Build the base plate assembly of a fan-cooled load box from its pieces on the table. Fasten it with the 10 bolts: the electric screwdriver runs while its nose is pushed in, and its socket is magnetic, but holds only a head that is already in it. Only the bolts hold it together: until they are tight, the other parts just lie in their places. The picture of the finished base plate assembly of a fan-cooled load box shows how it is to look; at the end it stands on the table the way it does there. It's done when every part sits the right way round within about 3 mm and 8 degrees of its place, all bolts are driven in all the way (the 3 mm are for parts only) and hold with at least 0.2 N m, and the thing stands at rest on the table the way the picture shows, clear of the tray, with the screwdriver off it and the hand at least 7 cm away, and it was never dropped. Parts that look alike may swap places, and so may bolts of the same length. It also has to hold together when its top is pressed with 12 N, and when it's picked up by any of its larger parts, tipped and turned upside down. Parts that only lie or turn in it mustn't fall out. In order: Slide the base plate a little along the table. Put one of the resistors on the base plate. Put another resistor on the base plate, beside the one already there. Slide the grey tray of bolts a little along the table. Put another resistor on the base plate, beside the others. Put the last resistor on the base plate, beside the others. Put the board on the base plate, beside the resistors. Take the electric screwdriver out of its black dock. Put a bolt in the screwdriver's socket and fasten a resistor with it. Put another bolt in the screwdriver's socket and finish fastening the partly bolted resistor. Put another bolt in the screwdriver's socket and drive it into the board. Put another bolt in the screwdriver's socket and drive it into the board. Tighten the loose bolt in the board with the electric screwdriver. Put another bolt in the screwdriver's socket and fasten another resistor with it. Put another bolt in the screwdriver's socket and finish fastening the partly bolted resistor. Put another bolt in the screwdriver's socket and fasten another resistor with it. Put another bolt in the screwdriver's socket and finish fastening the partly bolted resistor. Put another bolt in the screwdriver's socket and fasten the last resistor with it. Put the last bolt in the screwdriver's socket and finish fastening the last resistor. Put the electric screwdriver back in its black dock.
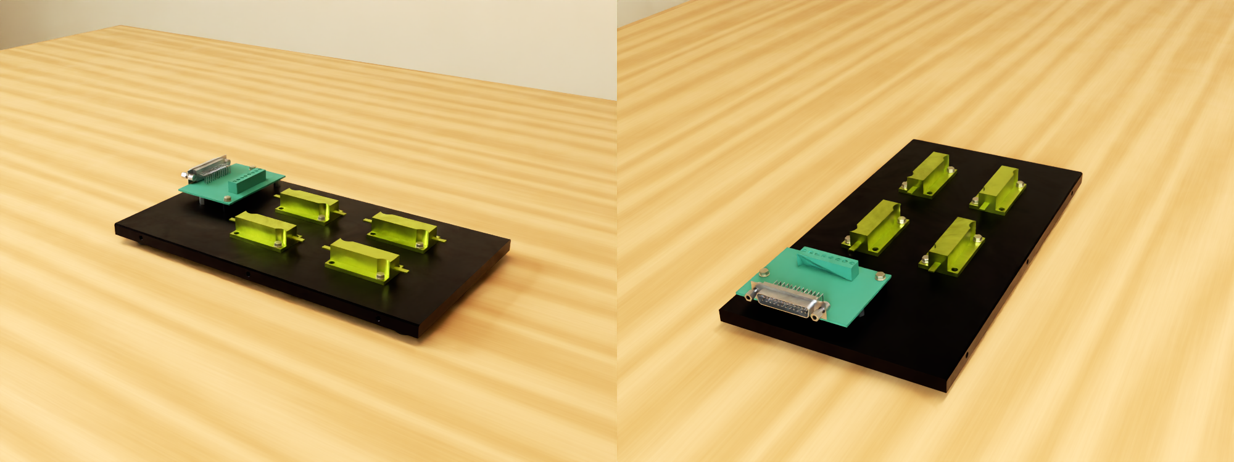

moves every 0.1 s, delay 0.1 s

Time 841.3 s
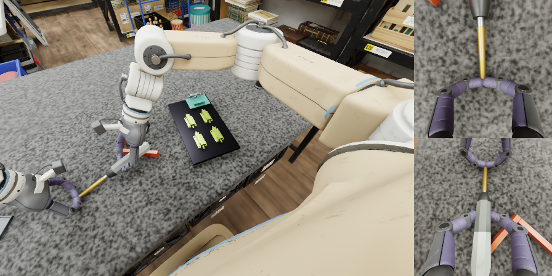C552 R442604310459584465440503580020t500482646i500518645e525544339 L415617290524595519560501420000t500507629i500494630e381542227 E463552

R504499501 Li500506496
R504499501 L504500501
R503498501 Lt500498500i500507495
Li500508495
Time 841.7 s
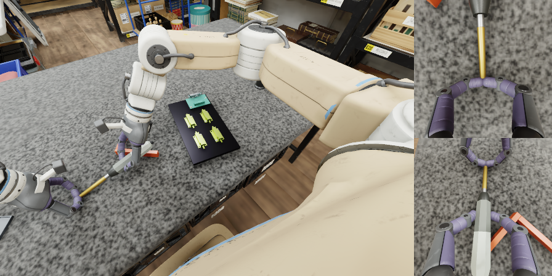C552 R444604311459584465439503580020t500482646i500518645e527544340 L416617291525595519560501420000t500507629i500494630e381542227 E463552

Lt500497499
Li500509494
Lt500496499i500510493
Li500511493
Lt500495498i500511492
Li500512492
Li500513491
Lt500494497
Li500514490
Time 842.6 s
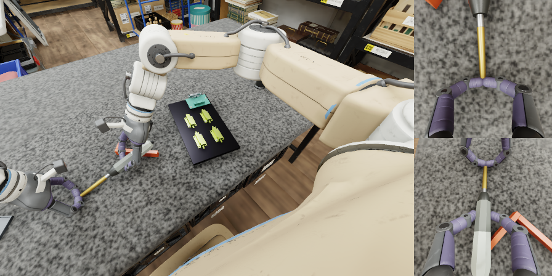C552 R444604311459584465439503579020t500482646i500518645e527544340 L416617291525595519560501420000t500507629i500494630e382542227 E463552

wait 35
Lt500490495i500519485
Lt500484489i500527476
Lt500490493i500518486
L501499499t500498499i500504498
L500497498t500502500i500499500
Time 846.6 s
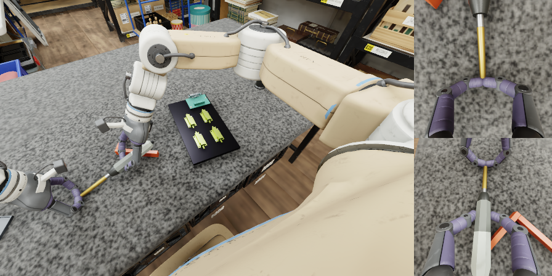C552 R444604311459584465439503580020t500482646i500518645e527544340 L416617291525595519560501420000t500507629i500494630e382542227 E463552

R503497500 L499493497t500504500i500496500
R504494501 L497487496500502501500t500501500i500499500e498487498
R506490503e504492502 L494481494500506502500t500504500i500495500e498478498
R509486505 L490475491500512503500e499471496
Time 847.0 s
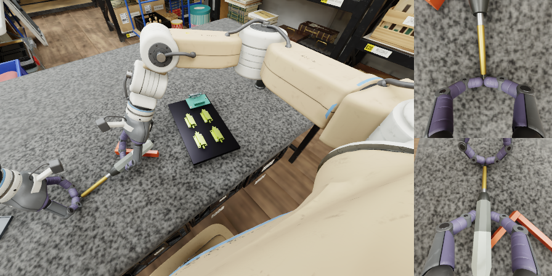C552 R445603311459584465439503579020t500482646i500518645e528543340 L415614290525595519559501419001t500509629i500492630e381539226 E463552

R511479507501499501500e509485503 L487469489501519505500e501462496
R514477511503496501500 L484467484501526508500t500502501i500498501e504457495
R515467516506491503500 L481460482501533510500e507452494
R517470520510485504500 L480463477500537511500e510455492
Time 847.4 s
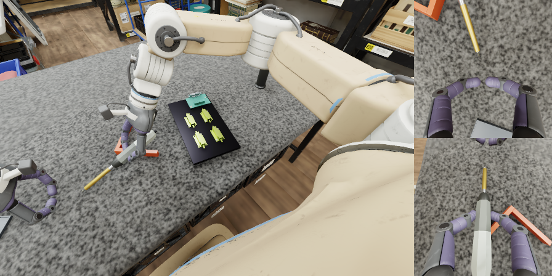C552 R448596315459584466437501578020t500482646i500518645e532538342 L410603286521597515536506407008t500513630i500488630e381525223 E463552

R516470524514478507500 L480462477500539512500i500499500e513454489
R514471526518473509500e512468499 L480460477501540512500
R514475526522468511500 L479461477500541512500e514463486
R513477524525464512500 L478461478500541513500
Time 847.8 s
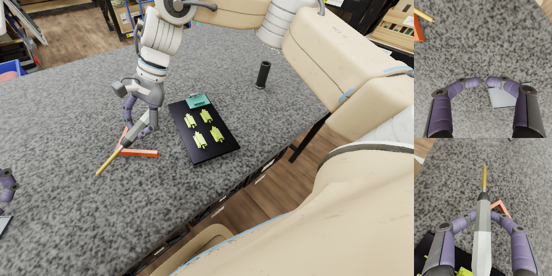C552 R455584325460587471419481555020t500482646i500518645e538526342 L401586276511599508479510403010t500514630i500487631e384505217 E463552

R513479519525464512500 L478461479501540513500e516464481
R515481514525464511500 L479463478500540512500
R516479508525463512500 L478461477500541513500
R519479504525463512500 L479462477501541513500e512480470
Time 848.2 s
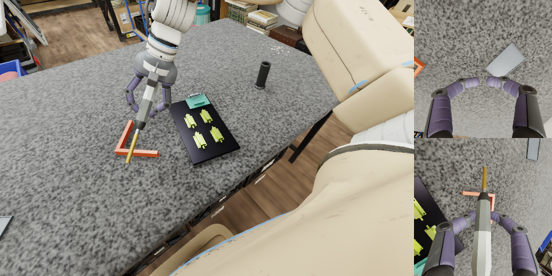C552 R461576334457588481411456495020t500482646i500518645e546517342 L391571267496600507427502432010t500514630i500487631e390491207 E463552

R521480500525464512500 L478461477501540512500
R524481497525463512500 L478460477500540512500
R528483494524464512500 L480463479500538512500
R531484492524464512500 L481468481501535512500
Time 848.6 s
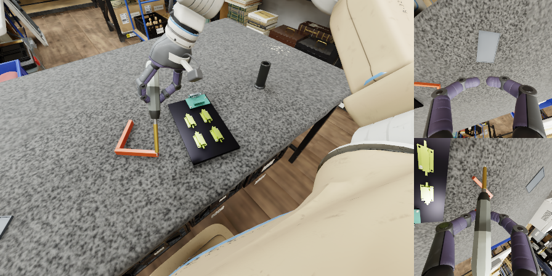C552 R470568335449585489439455435020t500482646i500518645e559514342 L381555258485598516402487485010t500514630i500487631e394484191 E463552

R535487489524464511500 L484473483501530510500
R536491488524465511500 L487478486500524508500
R536496489521468510500 L492484490500517506500
R531501491517474508500 L496491495500509504500
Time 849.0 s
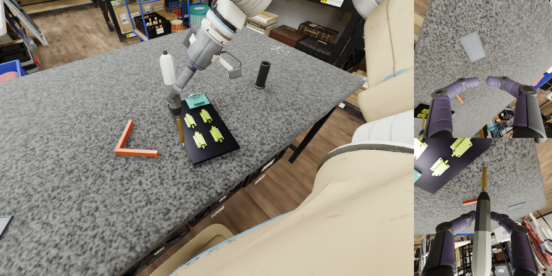C552 R484564331440580490488479403020t500482646i500518645e579517339 L373543251480595525408473529010t500514630i500487631e395484179 E463552

R524506493513480506500 L498496497499504502500
R517510494508486504500
R510512496504493502500 L501499499500500500500
R504511498502497500500 L501499499
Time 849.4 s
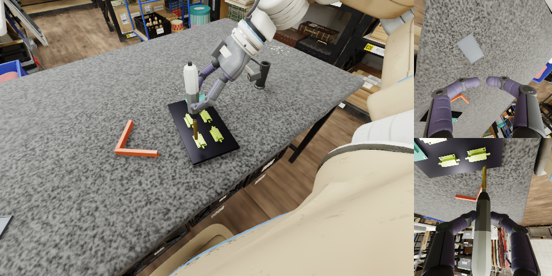C552 R494566328436576487519500402020t500482646i500518645e592524335 L372541249479594526412470537010t500514630i500487631e395484178 E463552

R501506499
R501503500
hold
hold
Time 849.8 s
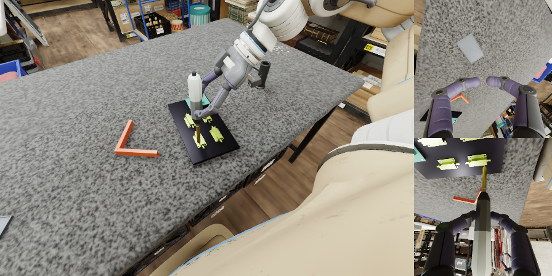C552 R495570328436576487522501403020t500482646i500518645e593526335 L372541250479594527412470537010t500514630i500487631e395484178 E463552

hold
hold
hold
hold
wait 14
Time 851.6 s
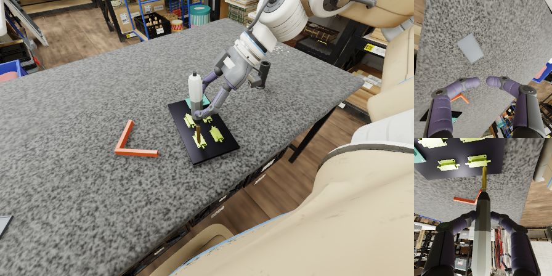C552 R495571328436576487522501402020t500482646i500518645e593526335 L372541249479594527412470537010t500514630i500487631e395484178 E463552

hold
hold
hold
hold
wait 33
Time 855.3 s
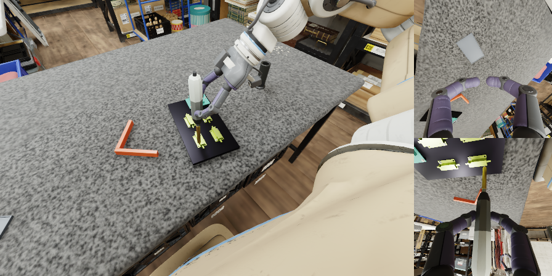C552 R495571328436576487522501402020t500482646i500518645e593526335 L372541249479594527412470537010t500514630i500487631e395484178 E463552

hold
hold
hold
hold
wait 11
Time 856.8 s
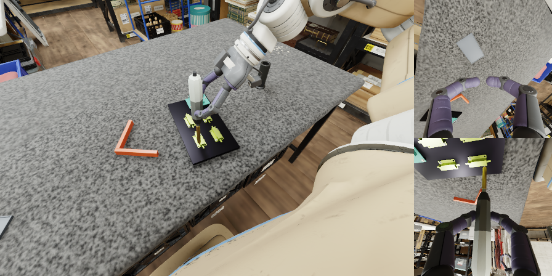C552 R495571328436576487522501402020t500482646i500518645e593526335 L372541249479594527412470537010t500514630i500487631e395484178 E463552

hold
hold
hold
hold
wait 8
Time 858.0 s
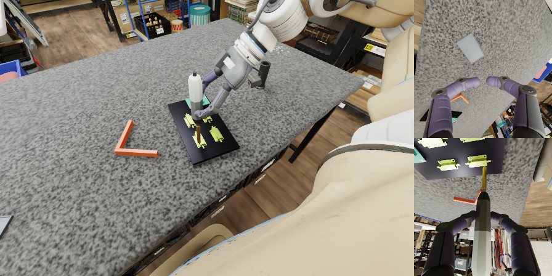C552 R495571328436576487522501402020t500482646i500518645e593526335 L372541249479594527412470537010t500514630i500487631e395484178 E463552

hold
hold
hold
hold
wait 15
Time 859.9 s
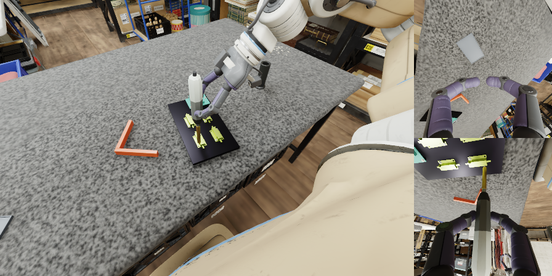C552 R495571328436576487522501402020t500482646i500518645e593526335 L372541249479594527412470537010t500514630i500487631e395484178 E463552

hold
hold
hold
hold
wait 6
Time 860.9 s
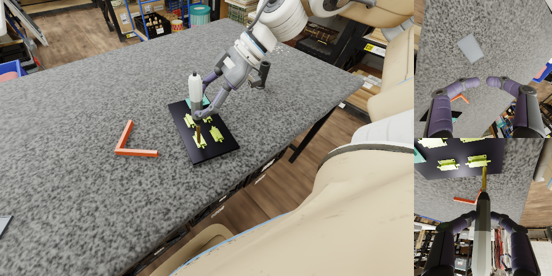C552 R495571328436576487522501402020t500482646i500518645e593526335 L372541249479594527412470537010t500514630i500487631e395484178 E463552

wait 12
R500498498
hold
R499499498
hold
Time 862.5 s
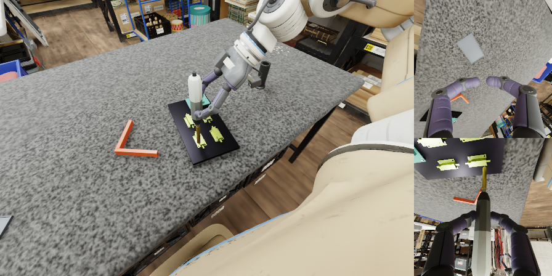C552 R495571328436576487522501402020t500482646i500518645e593526335 L372541249479594527412470537010t500514630i500487631e395484178 E463552

hold
R501500498t500533482
R501502498
R501502499
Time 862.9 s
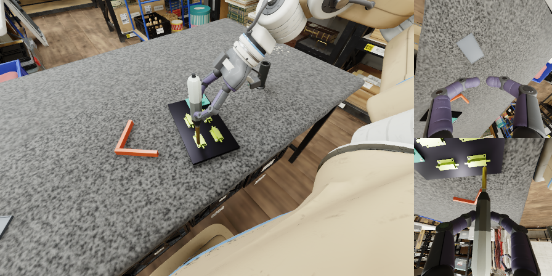C552 R495571328436576487522501402020t500482646i500518645e593526335 L372541249479594527412470537010t500514630i500487631e395484178 E463552

R501502500
R501501499
R500501499
R500501499
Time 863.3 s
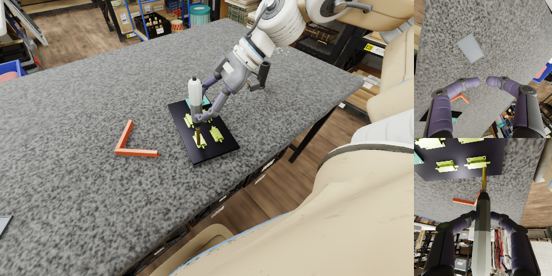C552 R495573328436576487522501402020t500482646i500518645e593527335 L372541249479594527412470537010t500514630i500487631e395484178 E463552

R500501499
R501498499
hold
hold
hold
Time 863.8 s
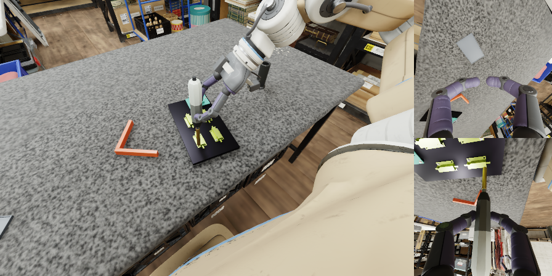C552 R495573328436576487522501402020t500482646i500518645e593527335 L372541250479594527412470537010t500514630i500487631e395484178 E463552

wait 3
R500498499
R500497499
R500496499
R500495499
R500495499
hold
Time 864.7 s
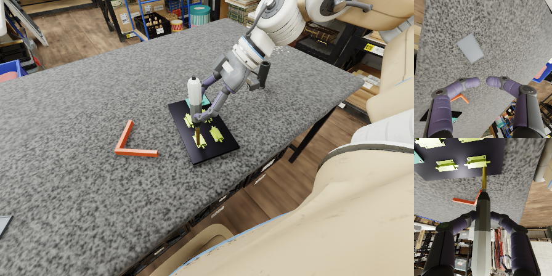C552 R495572328436576487522501402020t500482646i500518645e593526335 L372541249479594527412470537010t500514630i500487631e395484178 E463552

hold
R501498499
hold
hold
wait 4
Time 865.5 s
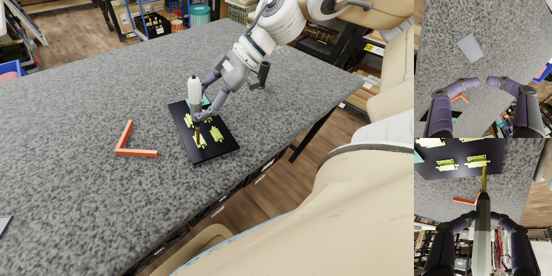C552 R495572328436576487522501402020t500482646i500518645e593526335 L372541249479594527412470537010t500514630i500487631e395484178 E463552

hold
hold
hold
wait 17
R501499500
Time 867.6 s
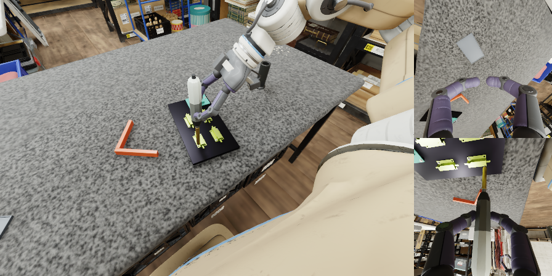C552 R495572328436576487522501402020t500482646i500518645e593526335 L372541249479594527412470537010t500514630i500487631e395484178 E463552

R501500500
R500500500
R500500499
R500501498
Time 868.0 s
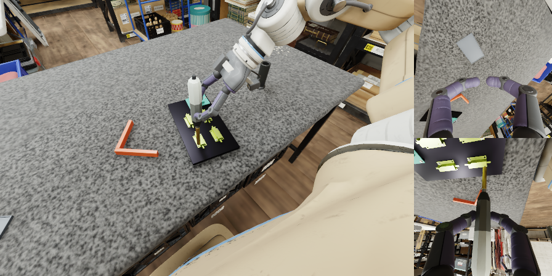C552 R495572328436576487522501402020t500482646i500518645e593527335 L372541249479594527412470537010t500514630i500487631e395484178 E463552

R501502498
R501501499
R501501499
R500501499
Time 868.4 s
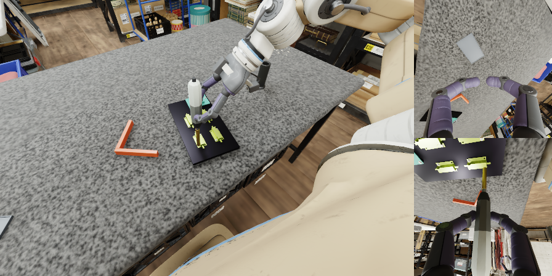C552 R495574328436576487522501402020t500482646i500518645e593527335 L372541249479594527412470537010t500514630i500487631e395484178 E463552

R500501499
hold
R501498499
hold
hold
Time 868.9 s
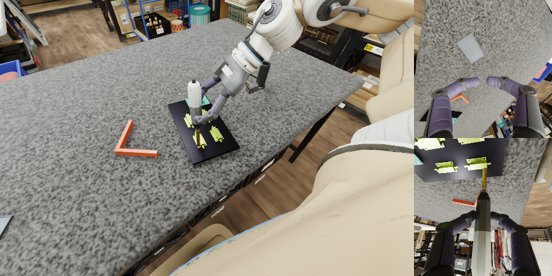C552 R495574328436576487522501402020t500482646i500518645e593527335 L372541250479594527412470537010t500514630i500487631e395484178 E463552

hold
hold
hold
hold
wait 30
